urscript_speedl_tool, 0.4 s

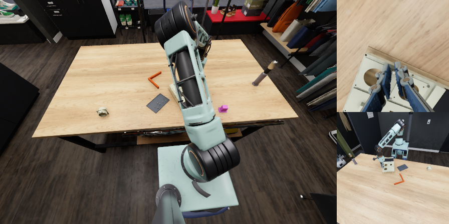R 179 601 609, 0 100 0, 91 0 -42, 11. Base. Camera 1430, 0 87 50, 100 0 0

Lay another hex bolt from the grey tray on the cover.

speedl(in_tool([-0.001, -0.002, -0.025, 0.00, 0.00, -0.23]), a=5)
rq_move(229)
set_base([0.000, 0.000, 0.000])
